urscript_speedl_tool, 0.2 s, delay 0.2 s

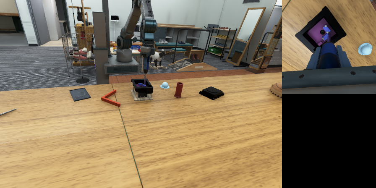R 46 269 866, -1 100 0, 36 0 93, 33. Base. Camera 458, 3 47 88, 100 -6 0

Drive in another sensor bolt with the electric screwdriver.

speedl(in_tool([0.000, 0.000, 0.005, 0.00, 0.00, 0.00]), a=5)
rq_move(201)
set_base([0.000, 0.000, 0.00])
